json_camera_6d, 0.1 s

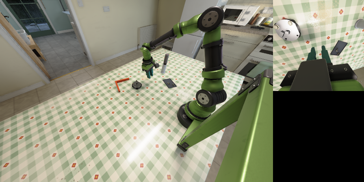R 108 -123 726, 23 63 75, 66 -66 35, 23. Camera 547, 0 -69 -73
{"arm": {"position": [0.108, -0.123, 0.726], "rotation": [-0.712, -0.415, 0.566, 0.664, -0.661, 0.350], "gripper": 0.023}}

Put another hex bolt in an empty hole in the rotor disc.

{"arm": {"position": [0.148, -0.127, 0.727], "rotation": [-0.657, -0.550, 0.516, 0.740, -0.599, 0.304], "gripper": 0.024}}
